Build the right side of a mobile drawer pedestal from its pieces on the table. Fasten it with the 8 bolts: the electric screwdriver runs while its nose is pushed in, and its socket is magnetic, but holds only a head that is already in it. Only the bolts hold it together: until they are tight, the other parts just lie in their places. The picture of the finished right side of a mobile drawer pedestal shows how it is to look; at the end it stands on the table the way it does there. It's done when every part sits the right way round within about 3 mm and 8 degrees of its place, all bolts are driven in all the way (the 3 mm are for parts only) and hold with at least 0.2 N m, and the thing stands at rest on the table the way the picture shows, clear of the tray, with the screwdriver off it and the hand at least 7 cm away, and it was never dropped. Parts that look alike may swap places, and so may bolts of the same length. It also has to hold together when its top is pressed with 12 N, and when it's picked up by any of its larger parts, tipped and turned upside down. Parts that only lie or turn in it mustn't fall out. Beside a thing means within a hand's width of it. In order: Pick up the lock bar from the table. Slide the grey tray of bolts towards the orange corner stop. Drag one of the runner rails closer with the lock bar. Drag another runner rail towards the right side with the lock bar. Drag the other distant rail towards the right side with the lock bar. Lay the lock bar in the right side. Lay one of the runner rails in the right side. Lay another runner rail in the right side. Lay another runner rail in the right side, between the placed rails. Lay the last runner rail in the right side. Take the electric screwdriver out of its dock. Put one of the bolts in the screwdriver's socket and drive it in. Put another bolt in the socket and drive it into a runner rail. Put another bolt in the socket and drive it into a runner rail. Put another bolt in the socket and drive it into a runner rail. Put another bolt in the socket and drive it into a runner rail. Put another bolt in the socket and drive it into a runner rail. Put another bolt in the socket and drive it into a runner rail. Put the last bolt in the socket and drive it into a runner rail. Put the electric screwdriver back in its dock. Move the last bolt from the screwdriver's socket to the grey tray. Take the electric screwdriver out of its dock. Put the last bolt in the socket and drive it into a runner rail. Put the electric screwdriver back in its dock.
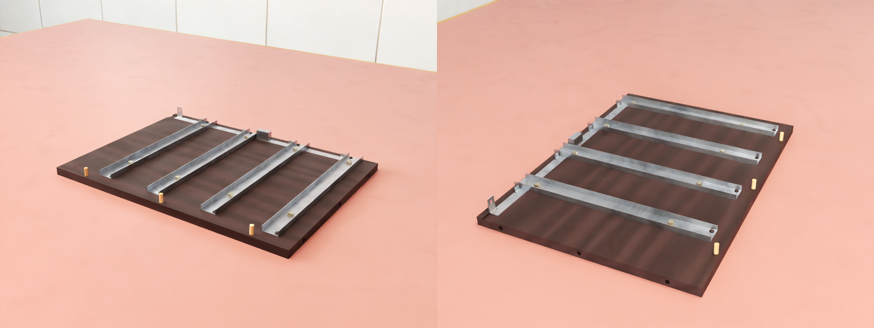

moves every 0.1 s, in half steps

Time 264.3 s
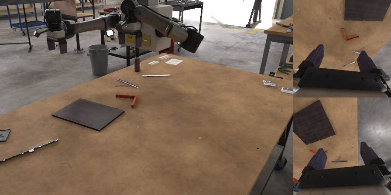C525 R380599608499600499421500561094e370586683 L480582580500600499420501560094e553572572

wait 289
B500500501
B500502507
B500505516
B500508526
B500511536
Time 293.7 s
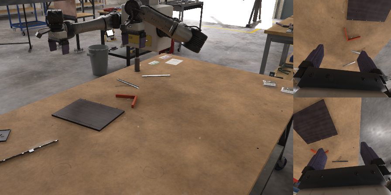C525 R385599603499600499418500558094e373586676 L487583578500600499418500557094e560572574

B500513545
B501516554
B502519561
B503521567
B504523572
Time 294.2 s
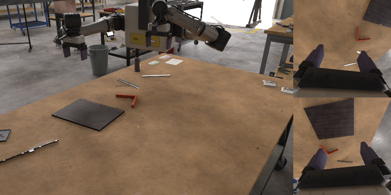C525 R415599577500600499409500541094e388586647 L519582573500600498408500539094e592572583

B506524578
B508525581
B509526584
B511526585
B513525585
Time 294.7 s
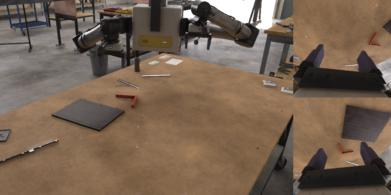C525 R467599547500600500401500512094e421586606 L568582574500600499401500511094e634572604

B514524584
B514522581
B515520578
B515517573
B515515568
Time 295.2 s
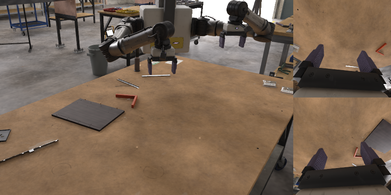C525 R522599530500600499401500483094e461586574 L611582585501600499402500482094e666572633

B514513561
B512511554
B511509545
B509506537
B507504528
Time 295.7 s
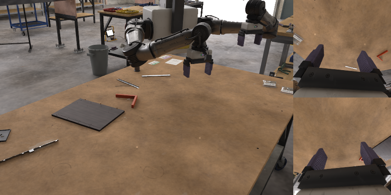C525 R558599526500600499406500465094e490586558 L635582597501600499407500464094e680572654

B504503518
hold
hold
hold
hold
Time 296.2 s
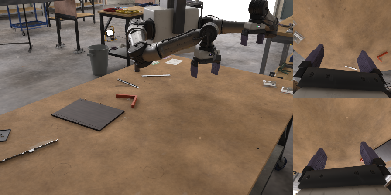C525 R563599526500600499407500463094e494586556 L638583599501600499408500461094e682572658

hold
hold
hold
hold
hold
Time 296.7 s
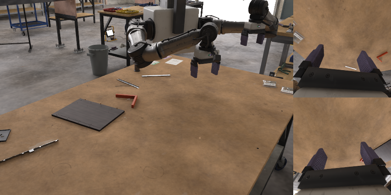C525 R563599526500600499407500463094e494586556 L638582599501600499408501461094e682572658

hold
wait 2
R500504500 L500504500
R500514500 L500514500
R500526500e500526500 L500526500e500526500
R500538500e500540500 L500538500e499542497
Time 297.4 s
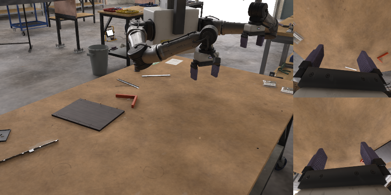C525 R563602526500600499407500463094e494588556 L639585599501600499408500461094e682574658

R499548502e503552499 L499548502e499552497
R500552500e501556498 L500552500e500554500
R500562500e500564500 L500562500e500564500
R500570500e501570498 L500568500e500570500
R500574500e499574497 L500574500e500574500
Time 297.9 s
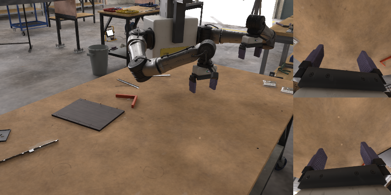C525 R563619526500600499407500462094e494604556 L639602599501600499408500461094e682590658

R500574500e500576496 L500574500e500574500
R500570500e498574495 L500572500e500574500
R500570500e499572493 L500570500e500570500
R500564500e498568490 L500564500e500564500
R500558500e498562490 L500556500e500558500
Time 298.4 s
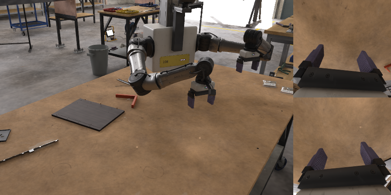C525 R563637526500600499407500463094e495622557 L639620599501600499408500461094e682608658

R500546500e499552488 L500548500e500548500
R500536500e497540488 L500538500
R501524498e497528488 L500524500
R501512498e499516488 L500512500
Le501498503
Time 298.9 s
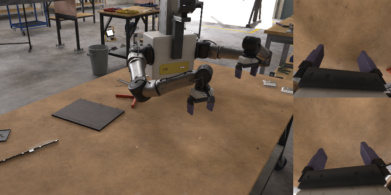C525 R563644526500600499407500462094e495631557 L638628599501600499408501461094e682618657

Re498502495
Le501492503
hold
L500496500
hold
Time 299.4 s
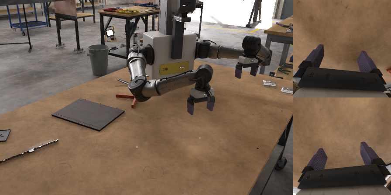C525 R563644526500600499407500463094e494630556 L639627599501600499408501461094e682617658

hold
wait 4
R494502499500498500460
R477502498501494503460e473490496
R453504495500486504460e447474494 Le500498500
R425504490501478507500e420460495
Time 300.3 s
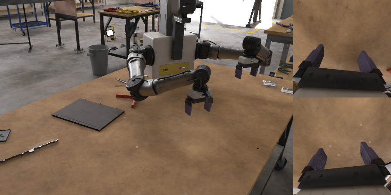C525 R559645526498600499409498458094e489628556 L639627599501600499408501461094e682617658

R405506490503472508500e402450500
R394510489503470508460e397450506
R392506488503468508460e398442513
R394508489503468508463e407452517
R397508488503468508500e417466520 Le499506497
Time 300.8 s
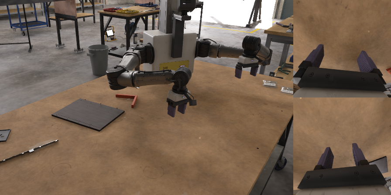C525 R533646523491600499424493435054e464615558 L638627599501600499408500461094e682615658

R396508485503468508500e423474525
R394508484502468510500 Le499506497
R392502485502468510500
R394504484502468510500
R393514482504468511500
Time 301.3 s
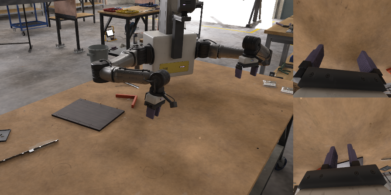C525 R505648519484599497447489416031e445611565 L639627599501600499408501461094e682616658

R394508480502468510500
R392508481502468510500
R392508481502468510500
R394508480502468510500
R397506479502468510500
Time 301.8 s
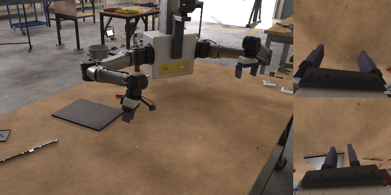C525 R480650515477597494472487405031e430612574 L639627599501600499408500461094e682616658

R399506475502468510500
R400506476502468510500
R400506478502466510500
R400506478502466510500
R398506477502466510500
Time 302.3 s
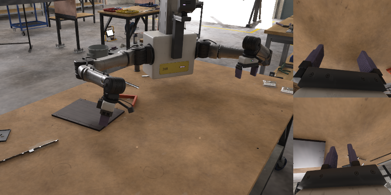C525 R451652508471595488505489401031e420613582 L639627599501600499408500461094e682616658

R399506475500466509500
R395506474500466509500
R395504474502466510500
R396502472502466510500
R399502471502464510500
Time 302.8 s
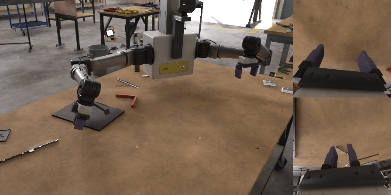C525 R424653502468593480535492407031e414614589 L639627599501600499408500461094e682616658

R398504473502464510500
R399506475502464510500
R405506476500466509500
R417506478500470509500
R440506482499478506500
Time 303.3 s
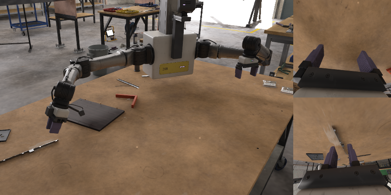C525 R399655496467590472562499422031e413615590 L638627599501600499408500461094e682616658

R462504486500486504500
hold
R497500496
hold
hold
hold
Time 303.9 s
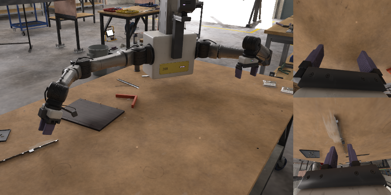C525 R394655494467590470567500426031e414615589 L639627599501600499408501461094e682616658

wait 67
R500500500500500500492
R497510501501500498500
R496522500503502495500
R493534501505504494500
R490542502508504493500
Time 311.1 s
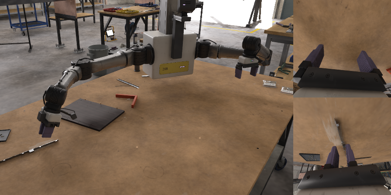C525 R393661494470592473566500425023e415616588 L639627599501600499408501461094e682616658

R491542500506502492500
R494536499506502492500e515504483
R496528498505502494500
R498522499
R500516500501500498500
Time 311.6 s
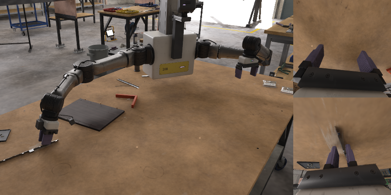C525 R392668494475594478564499424023e419618584 L639627599501600499408501461094e682617658

hold
hold
hold
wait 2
R502502501
R502504501
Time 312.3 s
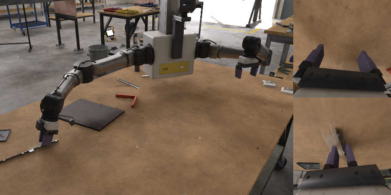C525 R392669494475594478564499424023e419619584 L639627599501600499408501461094e682617658

R502506501
R500506500
R501506498
R501506498
R501506498
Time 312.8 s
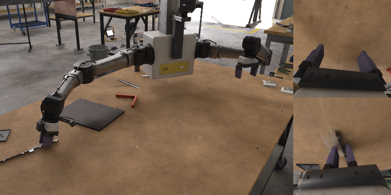C525 R392671494475594478565499424023e419619584 L639627599501600499408501461094e682617658

R500506500
R500506500
R500506500
R500508500
R500500500
hold
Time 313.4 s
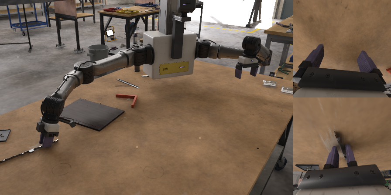C525 R392672494475594478565499424022e419619583 L638627599501600499408500461094e682617658

R500500500500500500500
hold
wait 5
R497498501500500500478
hold
hold
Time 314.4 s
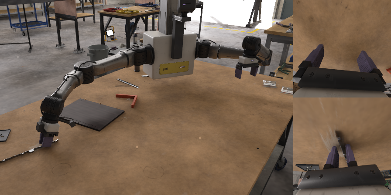C525 R392671494475594478565499424023e419619583 L639627599501600499408501461094e682617658

hold
hold
hold
hold
hold
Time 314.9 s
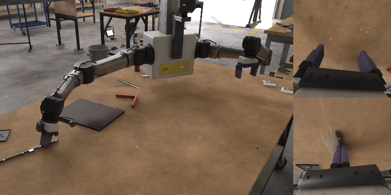C525 R392671494475594478565499424000e419619583 L639627599501600499408501461094e682617658

hold
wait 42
R501488503
R503468504
R508442506501498498500
R514422507
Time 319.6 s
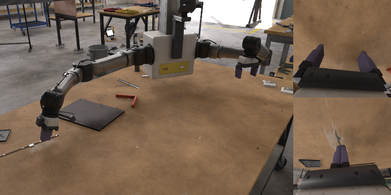C525 R392665495476594478565499424000e418617585 L639627599501600499408501461094e682617658

R540428513500492496500
R570450516501486489500
R594474521501480485500
R606488520502478483500
R608494521502476483500
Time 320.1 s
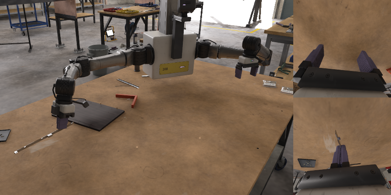C525 R411653499487596476574493433000e412615591 L639627599501600499408500461094e682617658

R608494521502476483500
R606492525501476480500
R606492525501476480500
R606490525501478480500e499494502
R609488524502478481500
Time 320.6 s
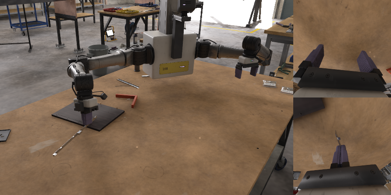C525 R440650506509597476585480451000e411614594 L639627599501600499408501461094e682616658

R609488524502476483500
R608492525502476483500
R606494529501476480500
R605496531501476480500
R606496533501476480500e511498487
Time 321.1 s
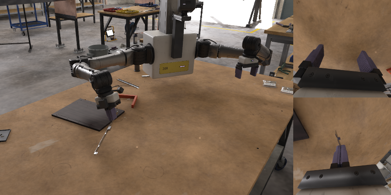C525 R468648513529594480589466470000e412615592 L639627599501600499408501461094e682616658

R605492535502476483500 Le499504497
R602490536500476482500e513498482
R602494538502476483500
R602488536501478480500
R601496535502478481500 L498504499500500500460
